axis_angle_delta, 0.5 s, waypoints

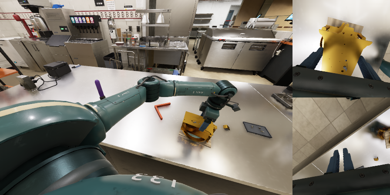R 439 -341 265, 0 0 -100, 0 100 0, 11. L 542 20 105, -1 5 -100, -98 -18 0, 90. Base. Head 38 38. Camera 98 53 527, 62 49 -62, 62 -79 0

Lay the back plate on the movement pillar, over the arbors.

right position: 0.0 0.0 0.0
left position: 0.4 -0.1 -0.1; rotation: 0.38 -0.90 0.22 0.2; gripper: 8.0
